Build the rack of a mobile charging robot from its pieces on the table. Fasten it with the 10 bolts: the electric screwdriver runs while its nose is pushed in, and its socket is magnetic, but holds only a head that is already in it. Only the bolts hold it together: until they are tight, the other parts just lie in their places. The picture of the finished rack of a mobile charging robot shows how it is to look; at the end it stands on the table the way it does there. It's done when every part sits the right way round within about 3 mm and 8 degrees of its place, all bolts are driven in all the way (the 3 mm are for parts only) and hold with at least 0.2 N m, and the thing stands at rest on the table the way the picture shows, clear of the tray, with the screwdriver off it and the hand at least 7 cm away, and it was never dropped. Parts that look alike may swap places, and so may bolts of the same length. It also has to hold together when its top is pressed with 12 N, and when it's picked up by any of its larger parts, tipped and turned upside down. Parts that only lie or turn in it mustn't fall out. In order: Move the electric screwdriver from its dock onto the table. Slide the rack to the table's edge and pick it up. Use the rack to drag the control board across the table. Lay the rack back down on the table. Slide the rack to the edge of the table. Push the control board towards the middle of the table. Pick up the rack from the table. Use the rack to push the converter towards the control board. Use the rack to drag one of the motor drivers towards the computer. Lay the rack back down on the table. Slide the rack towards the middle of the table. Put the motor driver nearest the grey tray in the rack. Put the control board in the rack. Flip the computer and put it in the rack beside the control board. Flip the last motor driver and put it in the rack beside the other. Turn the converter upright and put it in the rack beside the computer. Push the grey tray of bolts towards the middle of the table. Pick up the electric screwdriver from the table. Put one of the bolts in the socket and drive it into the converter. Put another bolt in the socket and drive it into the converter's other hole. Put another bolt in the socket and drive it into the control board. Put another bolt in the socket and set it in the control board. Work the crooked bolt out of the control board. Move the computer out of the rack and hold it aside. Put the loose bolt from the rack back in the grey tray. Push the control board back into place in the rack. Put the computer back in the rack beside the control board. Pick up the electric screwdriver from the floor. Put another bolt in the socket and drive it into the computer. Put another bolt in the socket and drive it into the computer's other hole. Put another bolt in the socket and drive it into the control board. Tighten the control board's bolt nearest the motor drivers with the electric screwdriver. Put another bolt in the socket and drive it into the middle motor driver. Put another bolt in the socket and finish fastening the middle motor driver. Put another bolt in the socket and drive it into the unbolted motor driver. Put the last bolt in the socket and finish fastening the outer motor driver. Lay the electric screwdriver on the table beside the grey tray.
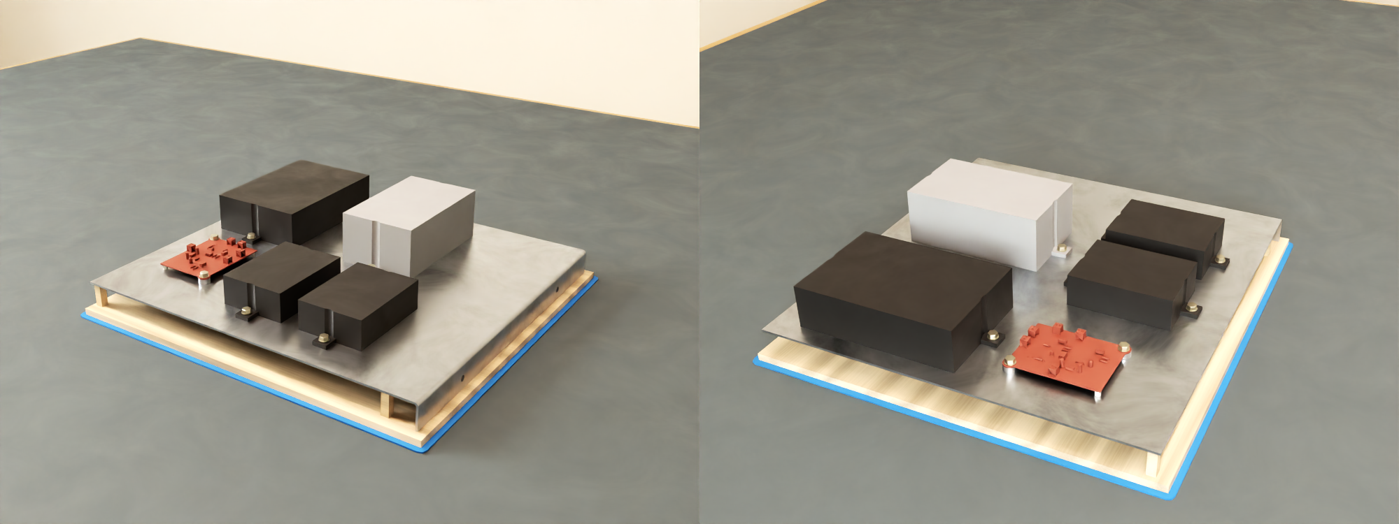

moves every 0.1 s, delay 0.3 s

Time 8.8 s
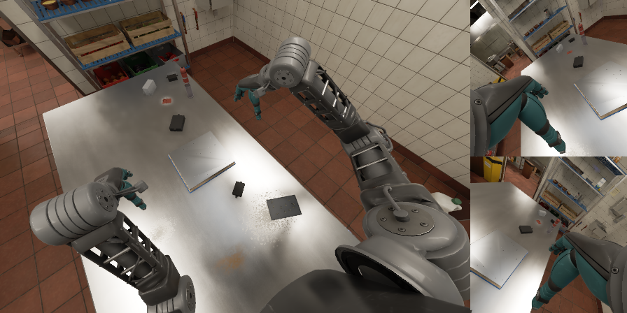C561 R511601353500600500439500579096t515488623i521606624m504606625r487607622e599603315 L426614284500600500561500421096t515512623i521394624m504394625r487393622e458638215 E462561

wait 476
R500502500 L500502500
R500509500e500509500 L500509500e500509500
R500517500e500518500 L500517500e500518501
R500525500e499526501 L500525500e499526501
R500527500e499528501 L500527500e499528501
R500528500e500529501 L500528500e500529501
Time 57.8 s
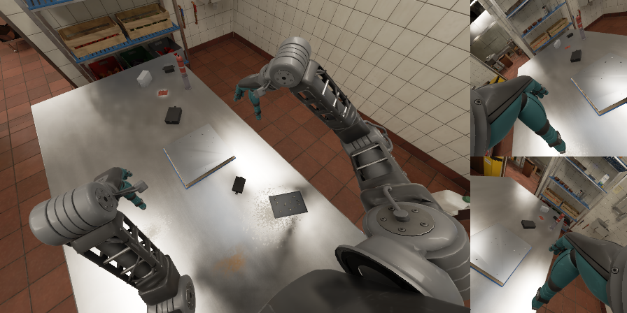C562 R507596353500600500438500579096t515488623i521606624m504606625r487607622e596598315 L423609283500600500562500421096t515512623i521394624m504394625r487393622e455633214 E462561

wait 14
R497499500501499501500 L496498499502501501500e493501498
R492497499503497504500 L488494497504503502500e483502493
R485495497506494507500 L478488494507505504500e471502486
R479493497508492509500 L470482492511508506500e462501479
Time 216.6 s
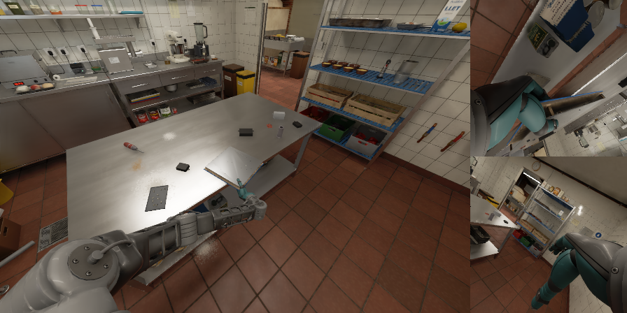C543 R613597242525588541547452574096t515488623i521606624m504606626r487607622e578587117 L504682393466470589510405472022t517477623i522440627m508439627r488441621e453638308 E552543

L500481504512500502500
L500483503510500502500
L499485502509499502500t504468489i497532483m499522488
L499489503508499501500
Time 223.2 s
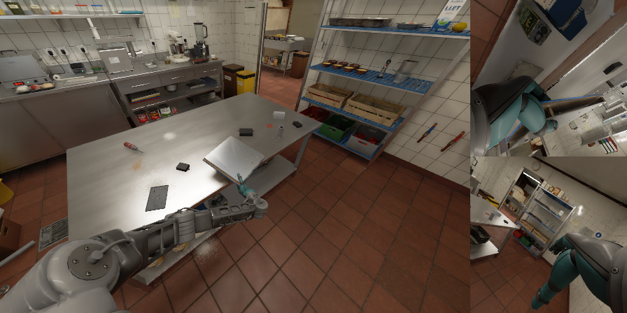C543 R613597242525588541547452574096t515488623i521606624m504606626r487606622e578587117 L504671393467457584513410459022t515478623i521442626m505441626r488441621e451637310 E552543

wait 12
Lm501525484
Li497534480
hold
Lt504469491
Lr500504499
hold
hold
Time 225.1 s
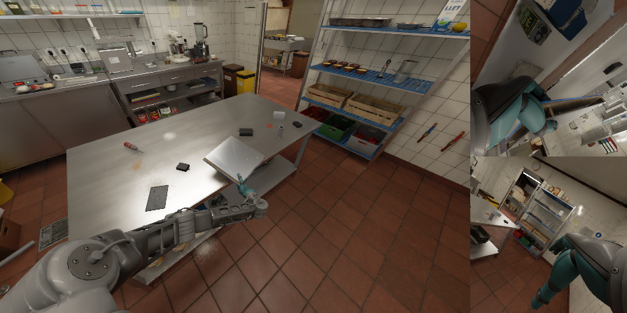C543 R613597242525588541547452574096t515488623i521606624m504606626r487606622e578587117 L504671393467457584513410459022t515478623i521442626m504441626r488441621e451637310 E552543

hold
hold
hold
hold
hold
Lt503469491
hold
hold
hold
hold
hold
hold
hold
Lm502526484
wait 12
B500501500
B500502500
B500503500
B500504500
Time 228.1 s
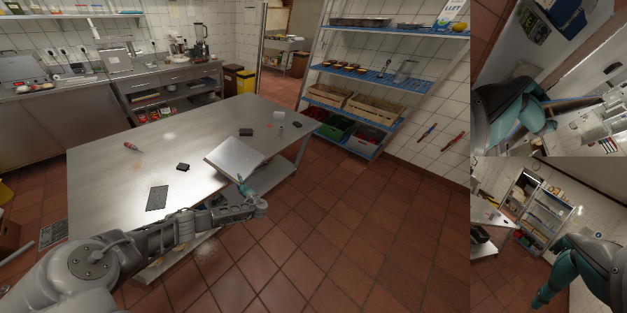C543 R613597242525588541547452574096t515488623i521606624m504606626r487606622e578587117 L504671393467457584514410459021t515478623i521442626m503441626r488441621e451637310 E552543

B500505500
B500506500
B500507500
B500508500
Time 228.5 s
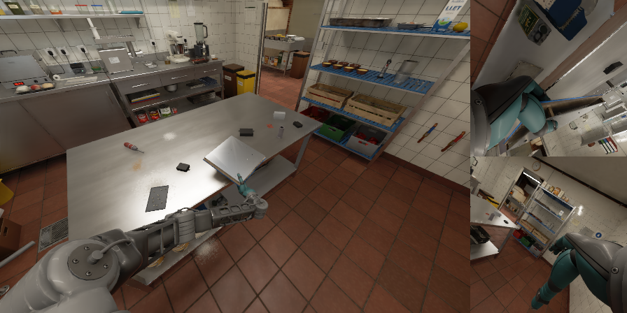C542 R611597244525588541546452575096t515488623i521606624m504606626r487606622e577587118 L500670393466457584514410459021t515478623i521442626m503441626r488441621e448637310 E552543

B500508500
B500509500
B500510500
B500510500
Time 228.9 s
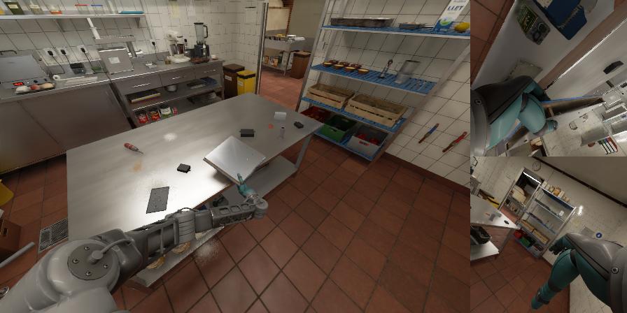C543 R615597243525588541546452575096t515488623i521606624m504606626r487606622e580587117 L504670392467457584514410459021t515478623i521442626m503441626r488441621e452637309 E552543

B500510500
B500511500
L500497502 B499511500
B499511500
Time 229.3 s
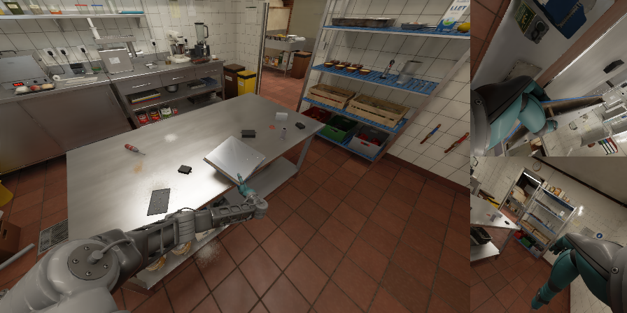C543 R613598243525588541546452575096t515488623i521606624m504606626r487606622e578588117 L502671393467457584514410459021t515478623i521442626m503441626r488441621e450638310 E552543

Li498534480 B500511500
Lm502525484 B501512500
Lm502524485 B500512500
B499511501
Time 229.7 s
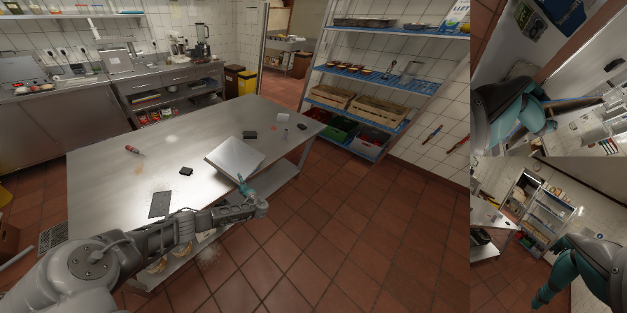C541 R616594245525588541546452575096t515488623i521606624m504606626r487606622e582584119 L505666395466457584513410459021t515478623i521443626m503441626r488442621e452634311 E552543

B500510501
B501510500
Lt504465488i498528486m501518492r500505498 B500510500
B499509500
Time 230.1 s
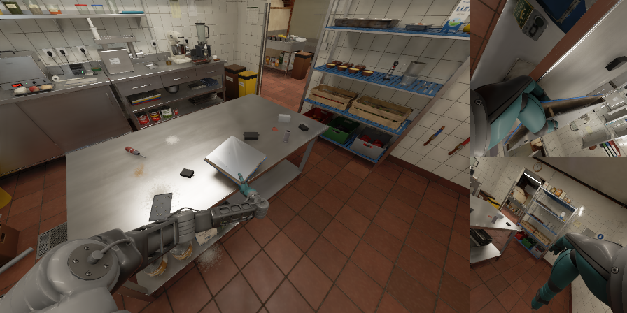C543 R613598243525588541547452574096t515488623i521606624m504606626r487606622e577588117 L505669393467459585511409460021t515478623i521443626m504441626r488442621e450637311 E552543

Lt504465487 B500508500
B500507500
B500506501
B500505501
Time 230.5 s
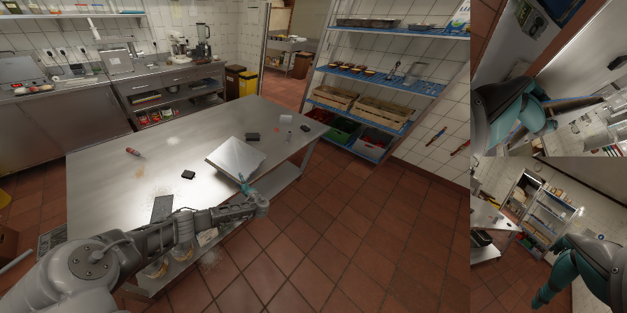C543 R616597243525588541546452575096t515488623i521606624m504606626r487607622e581587117 L507669392466461586509408462021t516478623i522442626m504441627r487441621e451637310 E552543

B500505500
B500504500
hold
Lr501506498 B500501500
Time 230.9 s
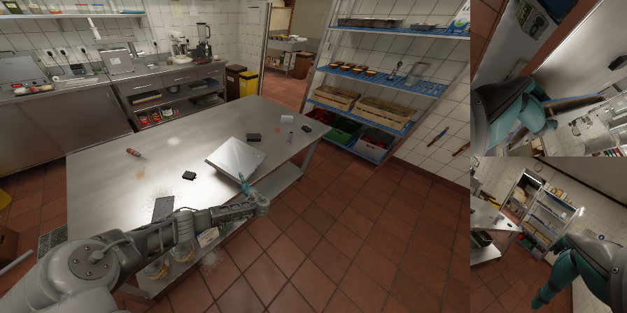C543 R617597243525588541546452575096t515488623i521606624m504606626r487606622e583587116 L508668391465463586508407463021t516477623i522442626m505441627r487441621e452637308 E552543

B500502500
B500507500
B500515500
B500523500
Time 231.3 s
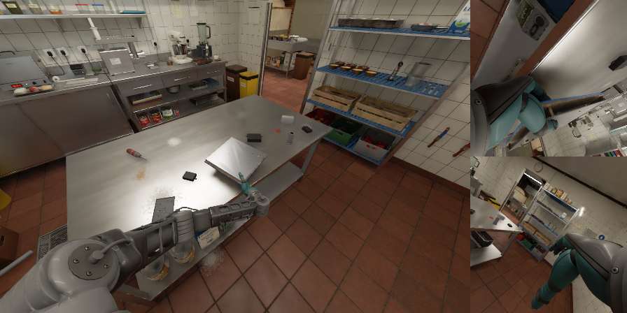C543 R617597242525588541546452575096t515488623i521606624m504606626r487606622e583587116 L508668391465464586508407464021t516477623i522442627m505440627r487441621e452637308 E552543

B500531500
B499538500
Lt503466488i497530485 B499545500
B500552500
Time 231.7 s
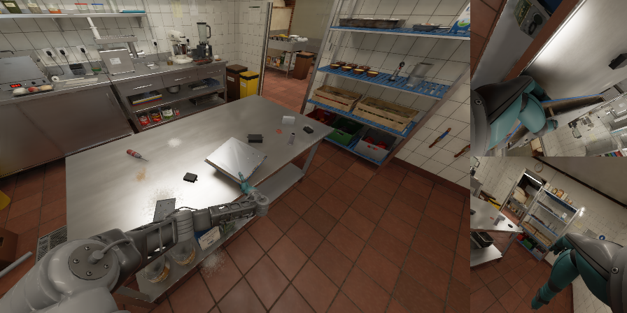C543 R614596241525588541546452575096t515488623i521606624m504606626r487606622e578586115 L506666391465464587507407465021t515477623i522442626m505440627r488441621e449636308 E552543

B500557500
B499562500
B499566500
B500570500
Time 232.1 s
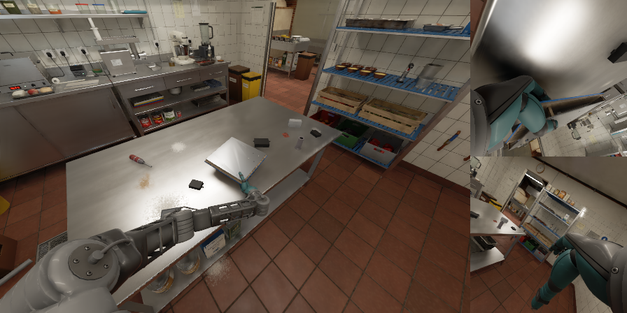C543 R614597247525588541545452575096t515488623i521606624m504606626r487606622e580587120 L504668395464465586507407465021t516477623i521441627m505440627r488441621e448637312 E552543

B500573501
B499574501
B499575500
B500575500
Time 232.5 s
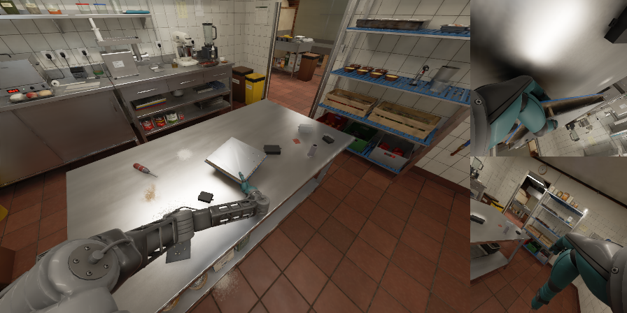C543 R612595245525588541546452575096t515488623i521606624m504606626r487606622e578585119 L503666394464465587507407465021t516477623i521441627m505440627r488441621e447635312 E552543

B500575500
B499574500
B499571500
B500567500
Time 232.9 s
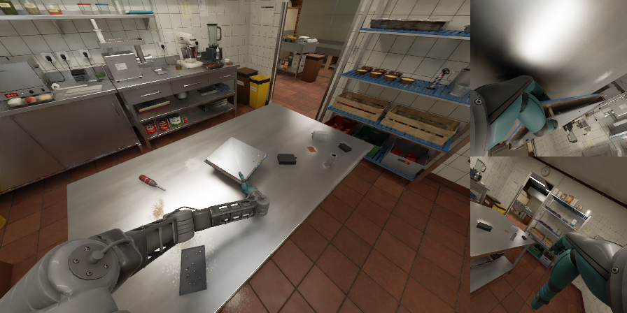C543 R615601246525588541546452575096t515488623i521606624m504606626r487606622e581591120 L506671395464465586507407465021t516477623i521441627m505440627r488441621e450640312 E552543

B500563500
B500559500
B500553500
B499547500
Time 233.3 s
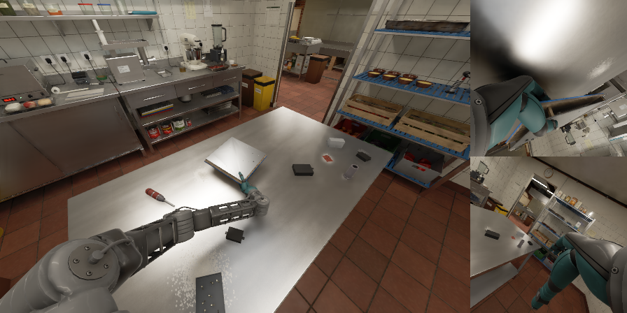C542 R615596246525588541546452575096t515488623i521606624m504606626r487606622e581586120 L505666395464464586507407464021t516477623i521441627m505440627r488441621e450636312 E552543

B499540500
B500533500
B500525500
B500518500
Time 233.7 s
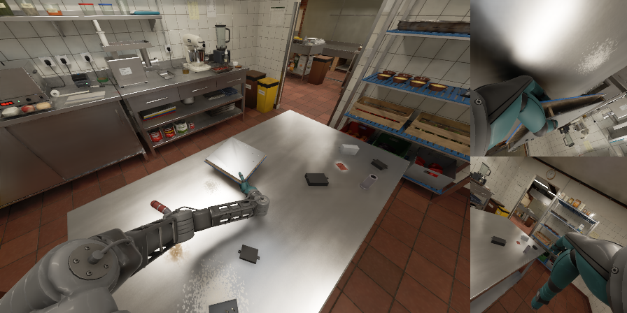C542 R618596246524588541545452575096t515488623i521606624m504606626r487607622e585587119 L507667395463464586508407464021t515477623i521441627m505440627r488441621e452636310 E552543

B500510500
hold
hold
hold
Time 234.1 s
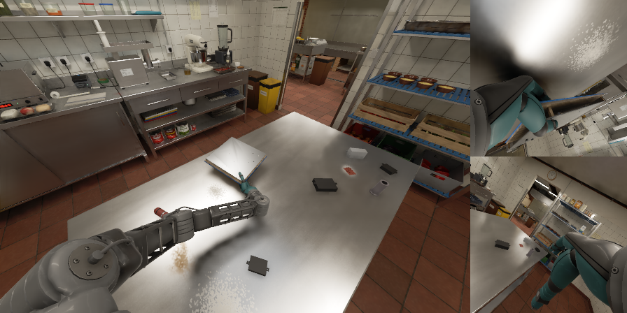C542 R618593244524588541545452575096t515488623i521606624m504606626r487606622e585583118 L507664393464464586508407464021t515477623i521441627m505440627r488441621e452633309 E552543

hold
hold
hold
hold
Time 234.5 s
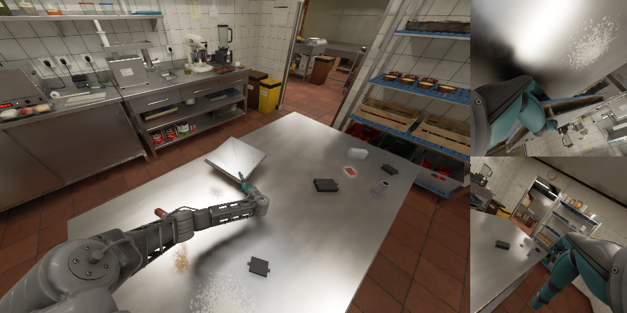C542 R618593244524588541545452575096t515488623i521606624m504606626r487606622e585583117 L507663392464464586508407464021t515477623i521441627m505440627r488441621e452633308 E552543

hold
hold
hold
L497498501505500501500
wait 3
L504497500508502503500
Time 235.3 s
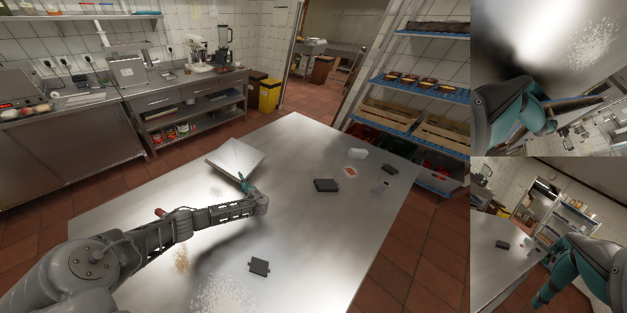C542 R618593244524588541545452575096t515488623i521606624m504606626r487606622e585583117 L507664392463468587505406467021t515477623i521441627m505440627r488440622e452633308 E552543

L506496495507505502500
L510496492506507502500
L511497491505507502500
L512496492505507502500
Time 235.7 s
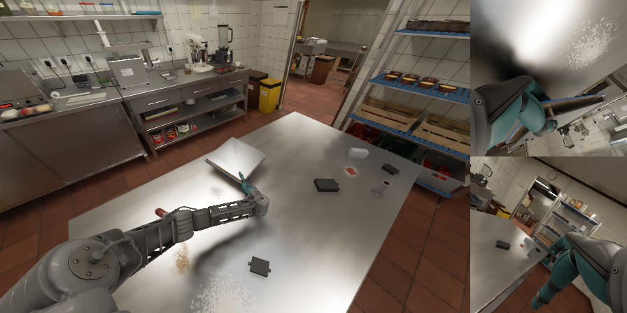C542 R618593244524588541545452575096t515488623i521606624m504606626r487606622e586583117 L508663392465464587507407465021t515477623i521441627m505440627r488441622e452633309 E552543

L511496492505508501500
L511495491505508501500
L511495491505507501500
L511495492505507501500
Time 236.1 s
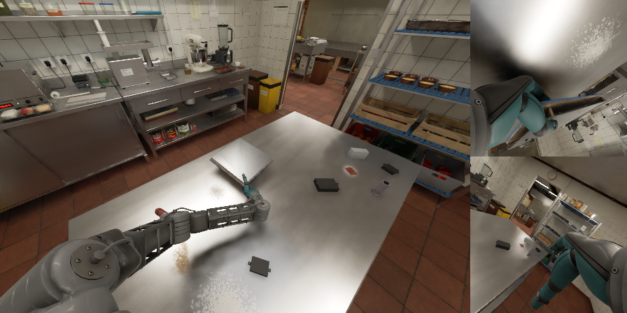C542 R618593244524588541545452575096t515488623i521606624m504606626r487606622e586583117 L513663387475464590505407464021t515477623i521441627m505440627r488441622e450634308 E552543

L511496493505507500500
L511496492505508500500
L511496491504508500500
L511496491504508500500
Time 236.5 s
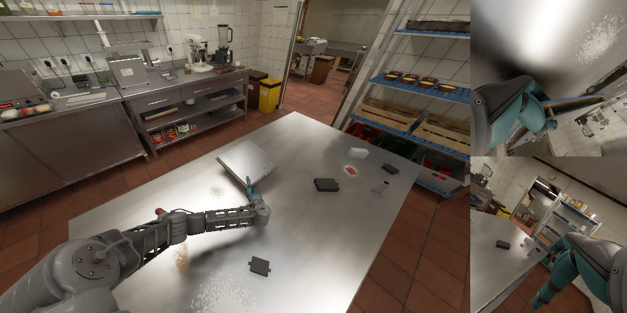C542 R618593244524588541545452575096t515488623i521606624m504606626r487606622e586583117 L518662383485464592502407464021t515477623i521441627m505440627r488441622e447634308 E552543

L511496492504507500500
L511496493505507500500
L511496493505507499500t504466488
L511496492505507499500
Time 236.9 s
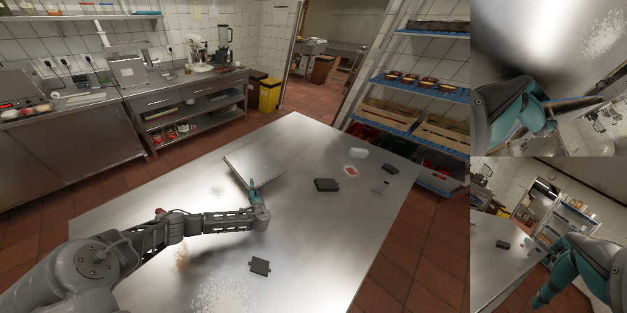C542 R618593244524588541545452575096t515488623i521606624m504606626r487606622e586583117 L523662379496466594499406465021t515477623i521441627m505440627r488440622e445635307 E552543

L511495492504508499500
L512496492504508499500
L512496492504507499500
L512496492505507499500
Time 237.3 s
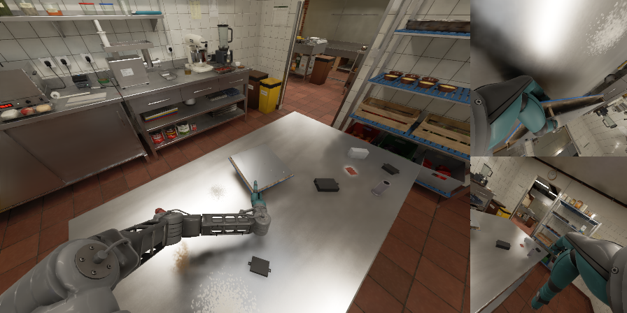C542 R618593244524588541545452575096t515488623i521606624m504606626r487606622e586583117 L528662375506466594496406466021t515477623i521441627m505440627r488440622e443635307 E552543

L511495492505507499500
L511496492504508498500
L511496492504508498500
L512496492504508498500t505466488
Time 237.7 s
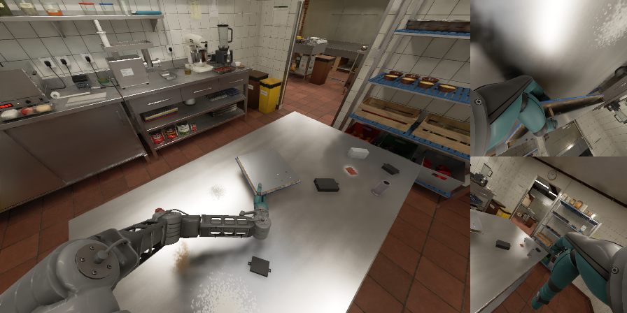C542 R618593244524588541545452575096t515488623i521606624m504606626r487607622e586583117 L533661370516467593493406467021t515477623i521441627m505440627r488440622e442635308 E552543

L512495492504507498500
L513495492504507498500
L512495493504507498500
L512496493504508498500
